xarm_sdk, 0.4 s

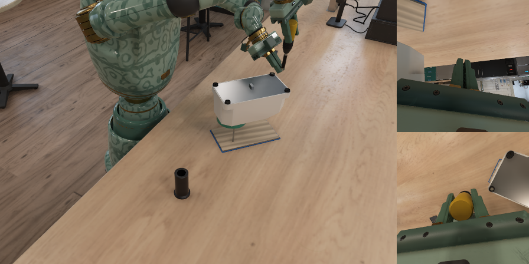R 601 65 321, 29 20 -94, -14 -96 -25, 32. L 572 112 169, 73 -12 -68, 36 91 23, 3. Base. Camera 835 -935 786, -37 65 -66, 87 50 1
right.set_servo_cartesian([600.9, 65.4, 321.0, -165.1, -14.3, -11.8])
right.set_gripper_position(246)
left.set_servo_cartesian([572.0, 112.1, 168.6, 161.4, 44.4, 145.3])
left.set_gripper_position(20)
base.move(0.0, 0.0, 0.0)

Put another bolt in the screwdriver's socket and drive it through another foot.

right.set_servo_cartesian([599.6, 68.5, 309.4, -165.1, -14.2, -11.8])
right.set_gripper_position(169)
left.set_servo_cartesian([571.9, 112.1, 168.7, 161.4, 44.5, 145.3])
left.set_gripper_position(1)
base.move(0.0, -0.2, 0.0)
